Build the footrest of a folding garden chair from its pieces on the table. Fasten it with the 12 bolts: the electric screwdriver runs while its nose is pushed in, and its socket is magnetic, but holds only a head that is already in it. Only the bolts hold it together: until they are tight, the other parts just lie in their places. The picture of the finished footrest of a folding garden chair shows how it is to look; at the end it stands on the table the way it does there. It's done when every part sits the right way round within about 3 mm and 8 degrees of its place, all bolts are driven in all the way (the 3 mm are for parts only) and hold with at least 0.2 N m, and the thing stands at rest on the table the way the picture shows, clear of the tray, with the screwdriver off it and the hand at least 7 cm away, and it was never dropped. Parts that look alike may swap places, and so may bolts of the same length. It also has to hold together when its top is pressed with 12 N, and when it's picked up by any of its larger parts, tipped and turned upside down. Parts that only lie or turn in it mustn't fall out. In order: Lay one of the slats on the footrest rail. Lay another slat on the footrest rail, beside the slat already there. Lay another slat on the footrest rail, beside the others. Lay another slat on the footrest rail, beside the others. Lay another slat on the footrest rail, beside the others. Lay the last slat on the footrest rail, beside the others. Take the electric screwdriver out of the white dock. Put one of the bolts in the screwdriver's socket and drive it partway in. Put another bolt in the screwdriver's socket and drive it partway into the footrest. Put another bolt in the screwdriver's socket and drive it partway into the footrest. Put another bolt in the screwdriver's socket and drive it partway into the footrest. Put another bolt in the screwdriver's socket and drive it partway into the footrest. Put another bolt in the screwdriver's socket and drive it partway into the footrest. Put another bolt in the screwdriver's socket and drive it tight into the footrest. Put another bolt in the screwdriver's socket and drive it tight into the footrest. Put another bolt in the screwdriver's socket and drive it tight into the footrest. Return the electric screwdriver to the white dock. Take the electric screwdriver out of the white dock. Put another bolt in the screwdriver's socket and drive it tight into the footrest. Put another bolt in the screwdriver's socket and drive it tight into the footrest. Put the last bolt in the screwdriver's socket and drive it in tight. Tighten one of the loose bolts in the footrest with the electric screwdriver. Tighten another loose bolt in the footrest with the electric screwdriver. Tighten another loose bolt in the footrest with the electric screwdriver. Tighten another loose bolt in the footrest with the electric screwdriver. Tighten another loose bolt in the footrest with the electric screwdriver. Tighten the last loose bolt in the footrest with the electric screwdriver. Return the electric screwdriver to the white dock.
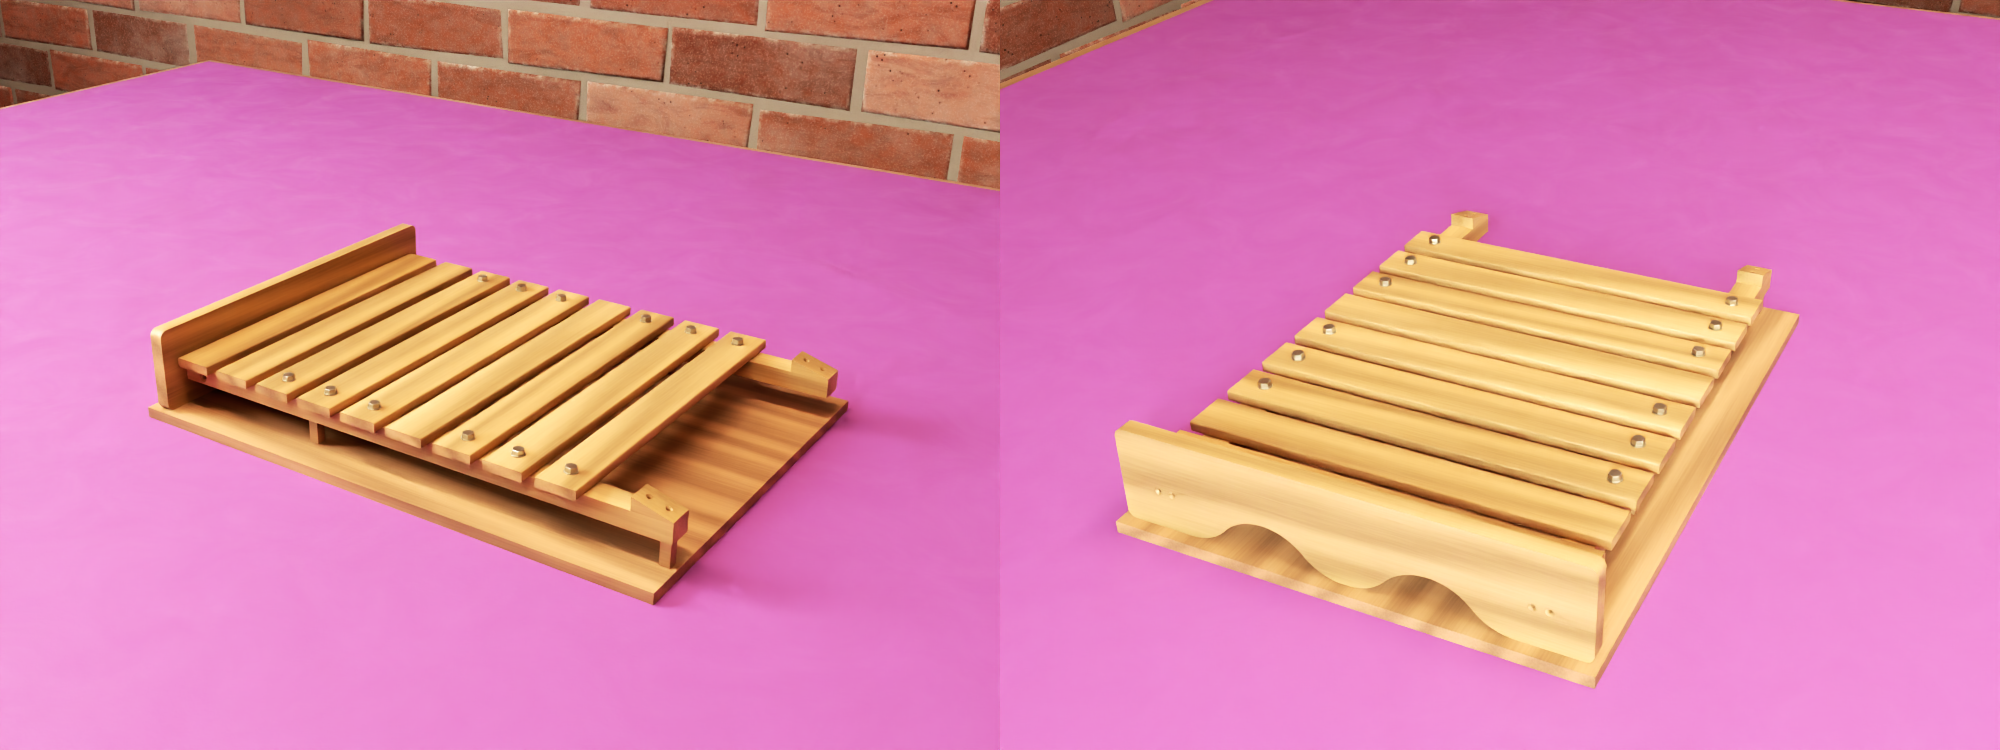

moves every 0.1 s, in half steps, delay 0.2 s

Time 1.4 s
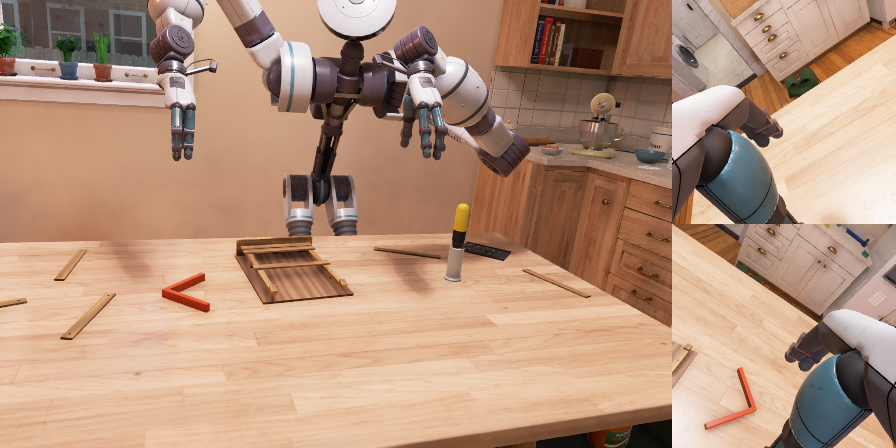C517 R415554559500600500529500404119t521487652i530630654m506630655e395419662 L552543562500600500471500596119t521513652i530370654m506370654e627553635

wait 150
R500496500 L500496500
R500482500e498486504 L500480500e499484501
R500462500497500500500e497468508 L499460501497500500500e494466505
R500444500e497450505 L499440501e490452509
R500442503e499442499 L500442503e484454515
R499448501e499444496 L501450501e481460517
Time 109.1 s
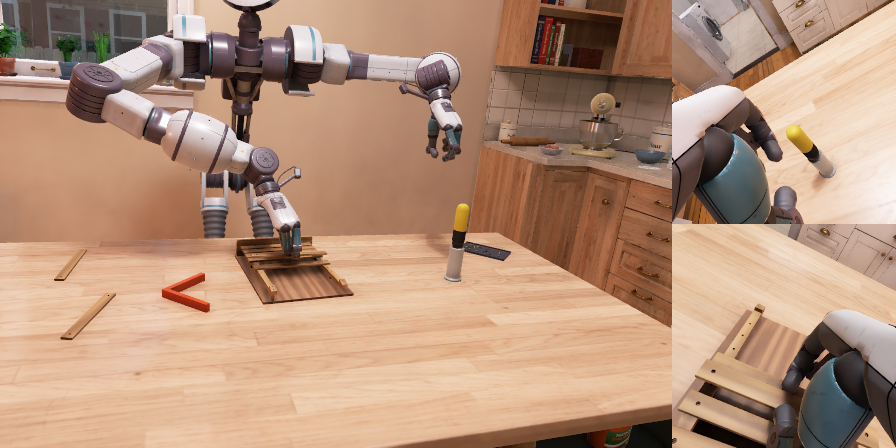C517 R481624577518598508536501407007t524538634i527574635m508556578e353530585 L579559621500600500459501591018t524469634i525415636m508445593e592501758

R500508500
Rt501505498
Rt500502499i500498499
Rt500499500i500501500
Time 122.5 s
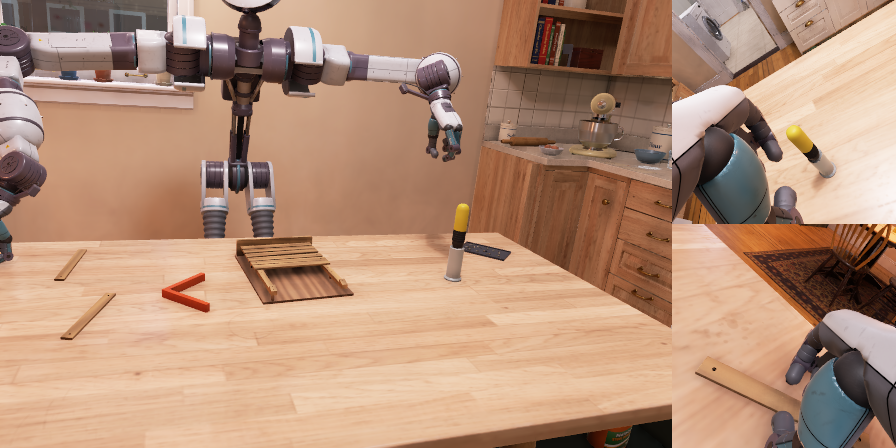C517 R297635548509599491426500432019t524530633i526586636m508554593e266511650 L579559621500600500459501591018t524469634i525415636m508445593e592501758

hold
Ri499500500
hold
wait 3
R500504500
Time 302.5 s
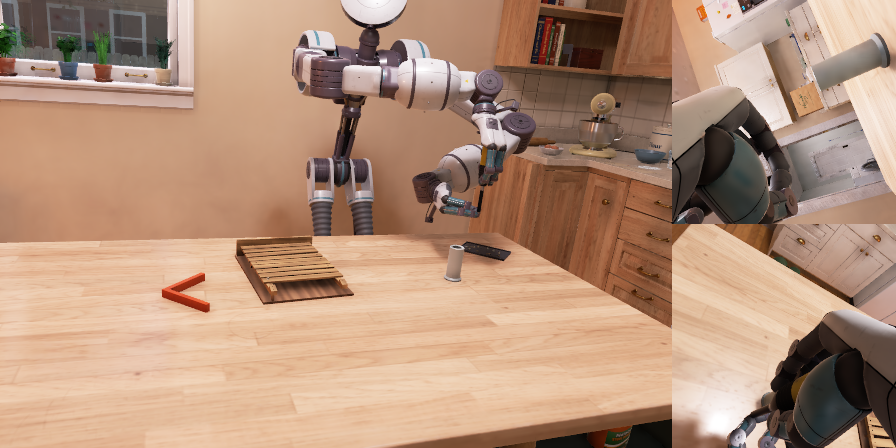C517 R611568614494599512504512401020t522539653i534578654m509580654e497510644 L611594613583507445553518583000t526451633i528435636m509444578e665547726

hold
hold
Lt498495497
hold
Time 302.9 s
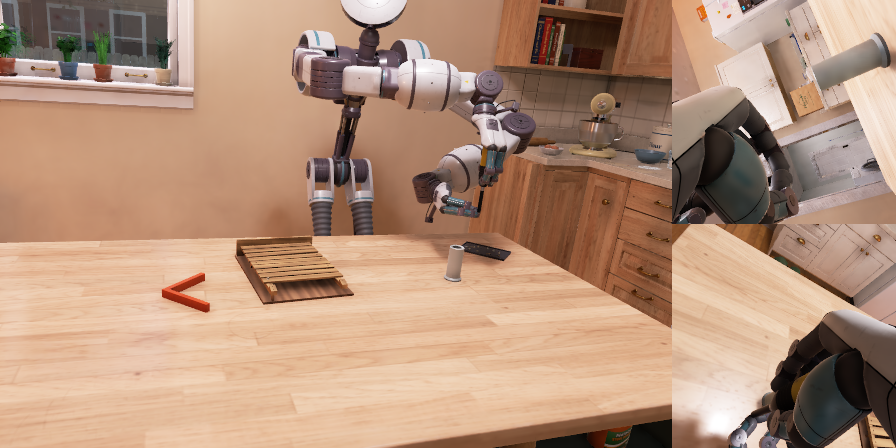C517 R611568614494599512503512401020t522539653i534578654m509580654e497510644 L611594613583507445553518583000t526451633i528435636m509444578e665547726

R499500501
R499498501
R499498501
R500498503
R501498501
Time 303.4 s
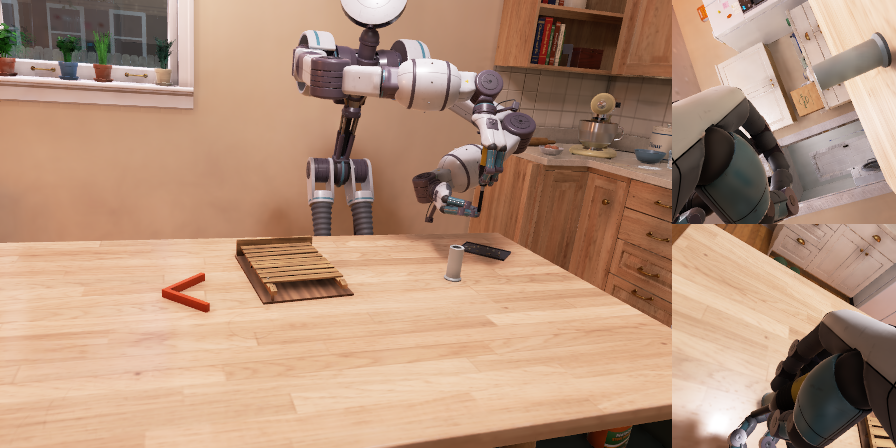C517 R611568614494599512504512401020t522539653i534578654m509580654e497510644 L611594613583507445553518583000t526451633i528435636m509444578e665547726

hold
Rm499485494
hold
hold
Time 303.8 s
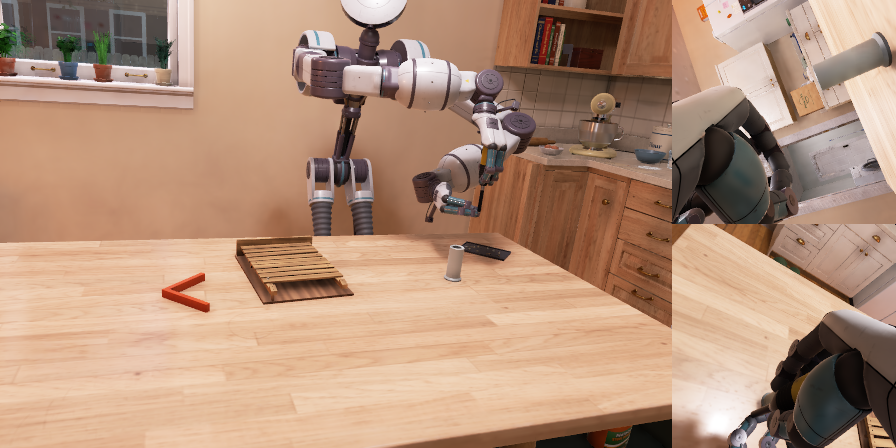C517 R611567614494599512503512401020t522539653i534578654m509581654e497510644 L611594613583507445553518583000t526451633i528435635m509444578e665547726

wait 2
Lt498496498
Lt498497498i501502499m500500502
L500500500i500502499m500501503
L500502500m500501504
L500504500t498498499i500501499m500501504
L500508500
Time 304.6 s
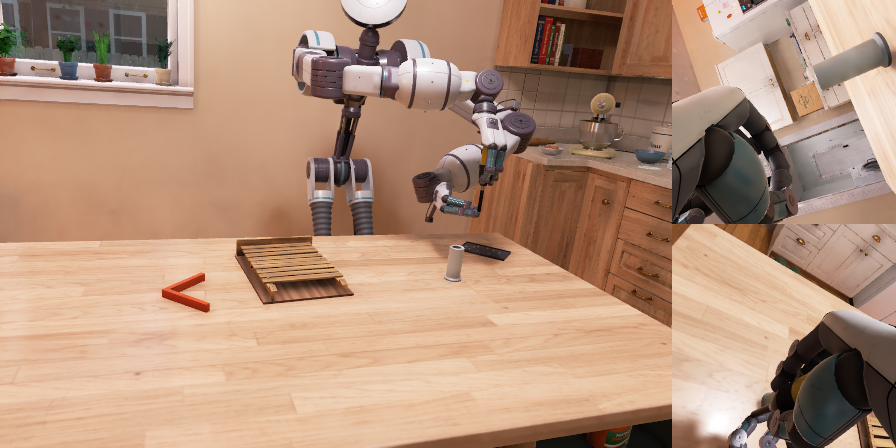C517 R611568614494599512503512401020t522539653i533579654m508580654e497510644 L611594613583507445553518583000t525451633i528435635m509445581e665547726

L500512500m500500503
L497518500
L494518502m500500502
L485518508m500500502
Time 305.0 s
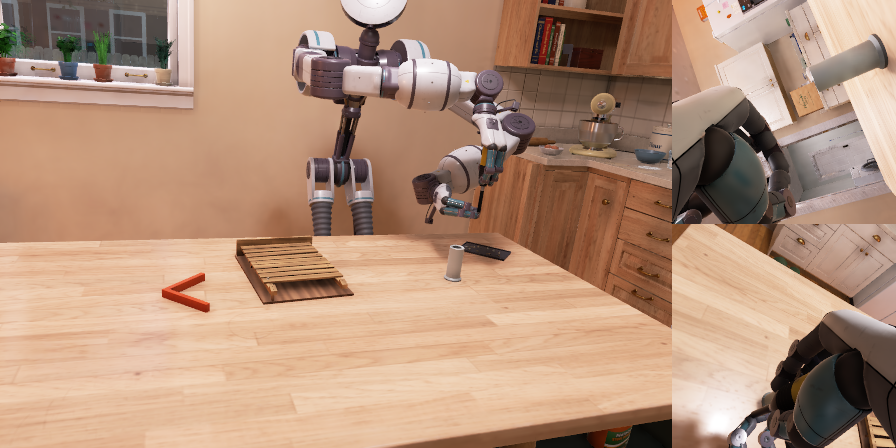C517 R611568615494599512503512401020t522539653i533579655m508580654e497510644 L611596613583507445553518583000t524451633i528435635m509445585e664549726

L482514513
L485510510i500501500
hold
Lt501499499
